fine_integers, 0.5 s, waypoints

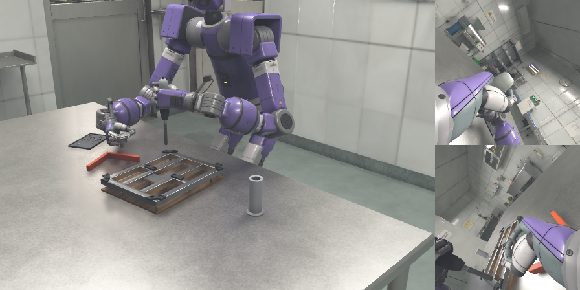R 522 24 97, -33 94 -3, 94 33 -11, 0, tips 18 38 106, 20 51 108, 7 43 71, -10 41 63. L 432 55 251, -25 -97 5, -97 25 -3, 0, tips 35 -64 103, 20 -38 67, 6 -37 67, -10 -34 62. Base. Camera 1412 1287 636, -67 -65 -35, -69 72 -1
52179,2448,9664,-10377,-13143,-8617,0,1791,3822,10573,1960,5106,10768,656,4327,7065,-974,4111,6270,43238,5490,25063,9651,-12958,10667,0,3539,-6418,10273,2022,-3783,6710,551,-3712,6656,-956,-3402,6156,0,0,0

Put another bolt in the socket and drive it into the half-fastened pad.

52177,2438,9627,-10382,-13140,-8613,0,1846,4023,10496,1994,4939,10740,654,4326,7054,-972,4112,6262,46398,5212,34124,7298,-12073,11085,0,3464,-6572,10192,2149,-4690,5719,494,-4719,5877,-1036,-4280,5129,1,-3,0
